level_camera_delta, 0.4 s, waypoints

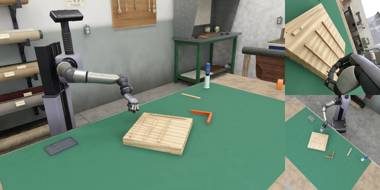R -83 562 1150, -16 97 -19, 75 0 -66, 0, tips 15 34 90, 16 45 91, 5 36 58, -8 35 51. Base. Camera 654, -2 37 93, 100 4 0

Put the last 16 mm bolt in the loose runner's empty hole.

R546501561496470503500t500501499i500499500m500500500r500500500
